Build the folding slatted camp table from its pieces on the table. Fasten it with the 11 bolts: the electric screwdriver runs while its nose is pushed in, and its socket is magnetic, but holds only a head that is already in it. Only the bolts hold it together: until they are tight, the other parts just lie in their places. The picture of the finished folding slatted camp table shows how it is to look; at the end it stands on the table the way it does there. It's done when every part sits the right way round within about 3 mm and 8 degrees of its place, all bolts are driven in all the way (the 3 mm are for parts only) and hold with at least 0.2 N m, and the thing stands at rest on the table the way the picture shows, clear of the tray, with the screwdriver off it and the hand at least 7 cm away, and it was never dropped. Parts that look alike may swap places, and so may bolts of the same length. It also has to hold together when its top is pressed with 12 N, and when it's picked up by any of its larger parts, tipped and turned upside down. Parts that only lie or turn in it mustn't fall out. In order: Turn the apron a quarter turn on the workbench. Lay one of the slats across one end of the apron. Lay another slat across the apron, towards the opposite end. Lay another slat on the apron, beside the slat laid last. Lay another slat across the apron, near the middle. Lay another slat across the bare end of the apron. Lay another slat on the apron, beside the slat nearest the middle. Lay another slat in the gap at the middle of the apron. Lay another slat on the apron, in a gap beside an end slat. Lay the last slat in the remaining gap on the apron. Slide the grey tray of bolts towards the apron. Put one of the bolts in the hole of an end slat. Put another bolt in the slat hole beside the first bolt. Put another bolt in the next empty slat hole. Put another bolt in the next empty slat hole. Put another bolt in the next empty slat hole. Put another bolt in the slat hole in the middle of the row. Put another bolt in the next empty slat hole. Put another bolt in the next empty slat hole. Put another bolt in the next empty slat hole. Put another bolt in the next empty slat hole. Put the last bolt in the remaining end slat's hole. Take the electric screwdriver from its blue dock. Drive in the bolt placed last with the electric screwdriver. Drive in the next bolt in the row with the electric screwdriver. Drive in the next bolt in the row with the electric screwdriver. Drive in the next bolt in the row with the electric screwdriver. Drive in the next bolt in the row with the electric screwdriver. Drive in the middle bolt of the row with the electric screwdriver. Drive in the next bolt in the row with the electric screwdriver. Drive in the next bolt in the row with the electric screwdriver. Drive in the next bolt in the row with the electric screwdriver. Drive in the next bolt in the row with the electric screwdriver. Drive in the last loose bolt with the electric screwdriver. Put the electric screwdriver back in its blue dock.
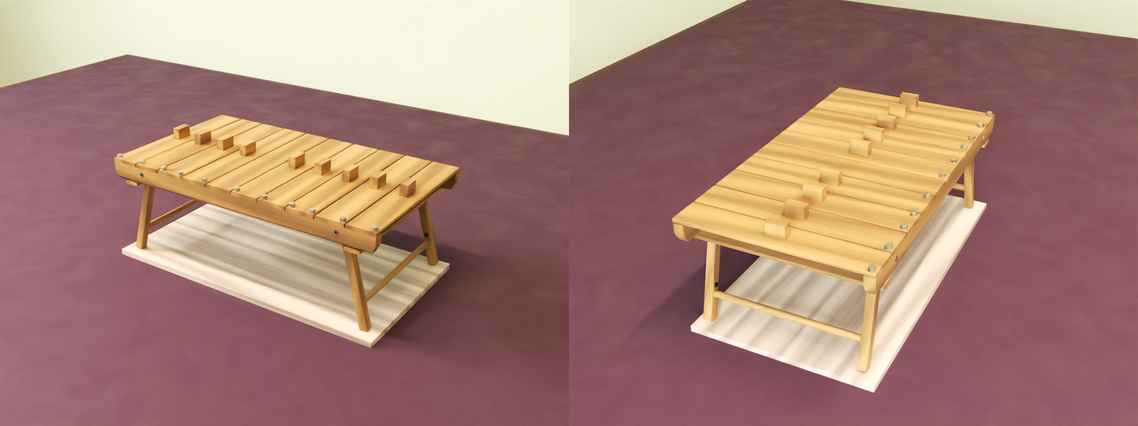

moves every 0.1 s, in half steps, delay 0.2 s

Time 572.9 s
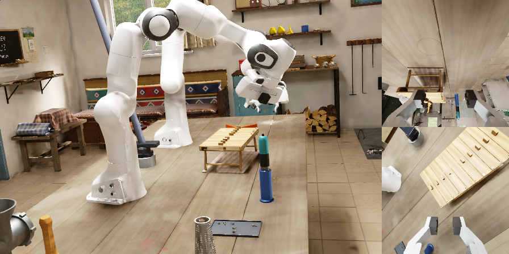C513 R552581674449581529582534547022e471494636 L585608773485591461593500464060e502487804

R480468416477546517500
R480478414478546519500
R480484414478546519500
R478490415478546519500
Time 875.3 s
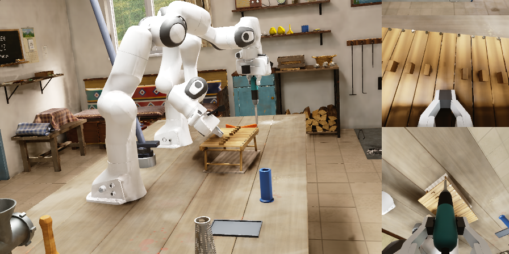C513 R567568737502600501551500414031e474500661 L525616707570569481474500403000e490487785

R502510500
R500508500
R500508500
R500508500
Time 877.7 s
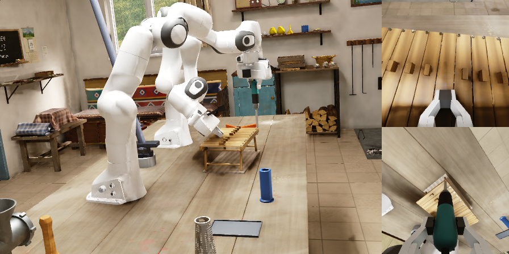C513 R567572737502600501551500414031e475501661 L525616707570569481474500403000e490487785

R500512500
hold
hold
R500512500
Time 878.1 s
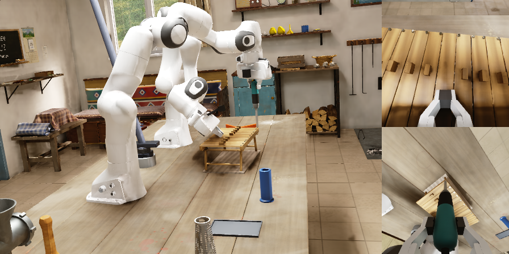C513 R567572737502600501551500414031e475501661 L525616707570569481474500403000e490487785

hold
hold
hold
R500512500
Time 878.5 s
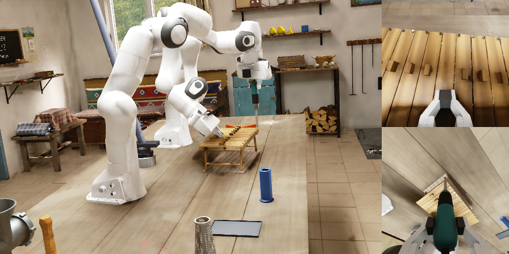C513 R567572737502600501551500414031e475501661 L525616707570569481474500403000e490487785

hold
hold
hold
hold
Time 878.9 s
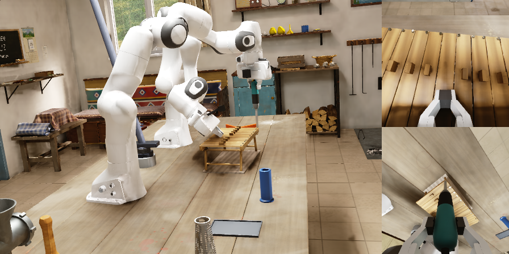C513 R567573737502600501551500414031e475501661 L525616707570569481474500403000e490487785

hold
R500512500
hold
hold
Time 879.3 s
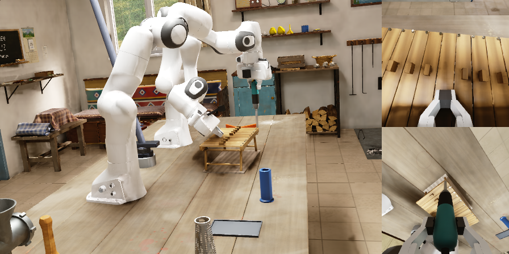C513 R567573737502600501551500414031e475501661 L525616707570569481474500403000e490487785

hold
hold
hold
hold
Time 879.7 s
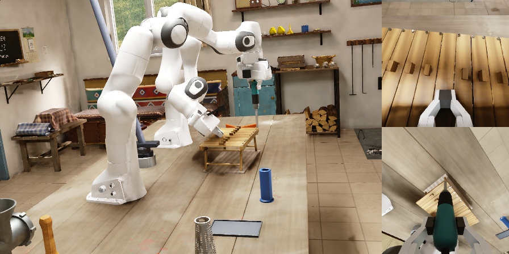C513 R567573737502600501551500414031e475501661 L525616707570569481474500403000e490487785

hold
hold
hold
hold
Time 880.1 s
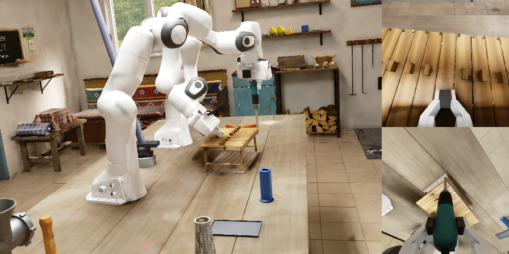C513 R567573737502600501551500414031e475501661 L525616707570569481474500403000e490487785

R500512500
hold
hold
hold
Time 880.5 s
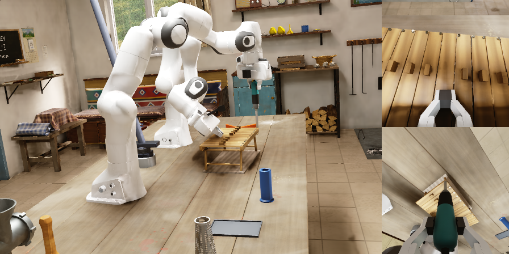C513 R567573737502600501552500415031e475502661 L525616707570569481474500403000e490487785

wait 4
R498506500
R498496500
R500496500
R500508500
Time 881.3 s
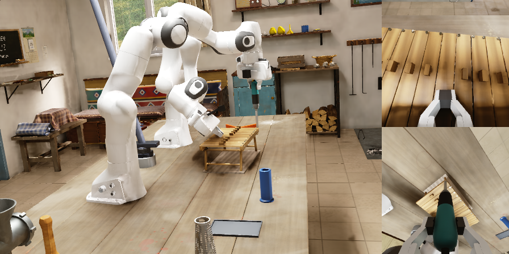C513 R567572737502600501551500414031e475501661 L525616707570569481474500403000e490487785

R500512500
R500516500
hold
R500512500
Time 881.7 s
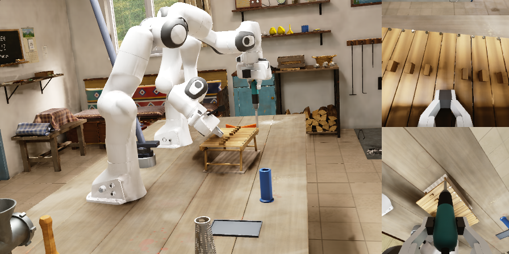C513 R567573737502600501551500414031e475501661 L525616707570569481474500403000e490487785

R500506500
R500498500
R500486500
R500472500
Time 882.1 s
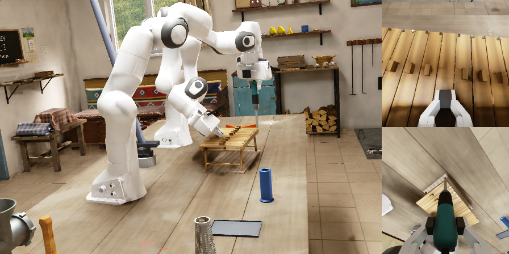C513 R567573737502600501551500414031e475501661 L525616707570569481474500403000e490487785

R500460500
R500458502
R500476500
R498488500
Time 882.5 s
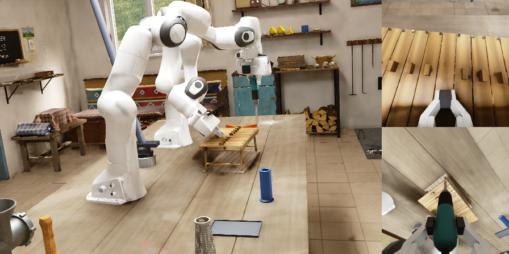C513 R567567737502600502551500414031e474500661 L525616707570569481474500403000e490487785

hold
R500498500
hold
hold
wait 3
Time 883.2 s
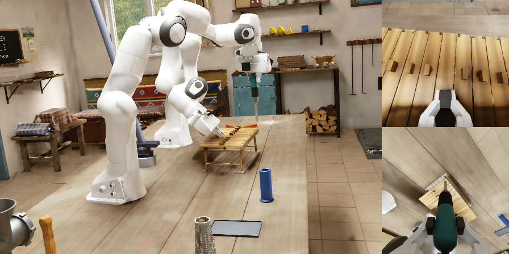C513 R567565737502600501551500414031e473500661 L525616707570569481474500403000e490487785

hold
hold
hold
hold
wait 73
